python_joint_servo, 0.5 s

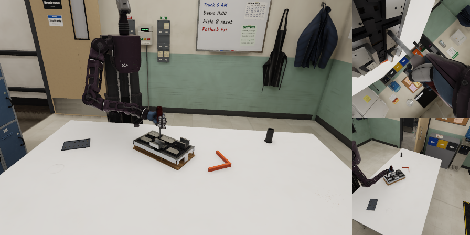R joints 24 22 -58 91 -9 -12 -55, 531 57 169, 99 13 -10, -15 96 -22, 0, tips 31 54 86, 16 28 62, 4 27 63, -7 23 60, -17 22 60. Torso joints 774. Base. Camera 1461 -366 671, -81 43 -41, 46 89 2
arm.servo_j([0.422, 0.379, -1.018, 1.592, -0.161, -0.218, -0.960])
arm.gripper.move(0.000)
arm.move_thumb(0.031, 0.054, 0.086)
arm.move_index(0.016, 0.028, 0.062)
arm.move_middle(0.004, 0.027, 0.063)
arm.move_ring(-0.007, 0.023, 0.060)
arm.move_little(-0.017, 0.022, 0.060)
torso.move(0.774)
base.move(0.000, 0.000, 0.000)

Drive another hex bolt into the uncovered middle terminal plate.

arm.servo_j([0.419, 0.373, -1.013, 1.575, -0.165, -0.207, -0.959])
arm.move_thumb(0.029, 0.063, 0.080)
arm.move_index(0.018, 0.038, 0.044)
arm.move_middle(0.005, 0.037, 0.046)
arm.move_ring(-0.009, 0.035, 0.041)
arm.move_little(-0.019, 0.034, 0.039)
